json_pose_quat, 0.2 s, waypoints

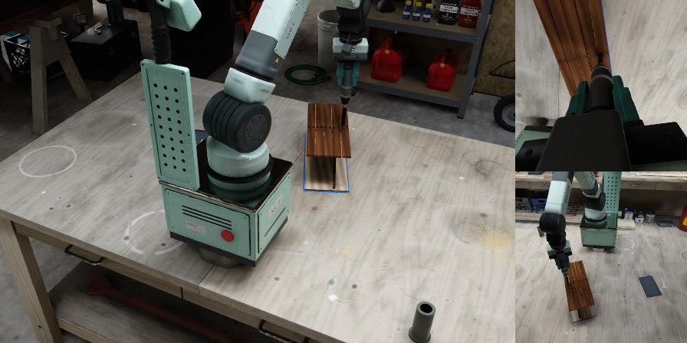R 489 -127 285, 0 0 -100, 38 -93 0, 31. Camera -927 -554 1003, 72 37 -58, 45 -89 -1
{"arm": {"position": [0.489, -0.127, 0.285], "rotation": [0.001, 0.981, 0.192, -0.001], "gripper": 0.031}}

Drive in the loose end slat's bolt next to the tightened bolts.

{"arm": {"position": [0.486, -0.126, 0.283], "gripper": 0.021}}
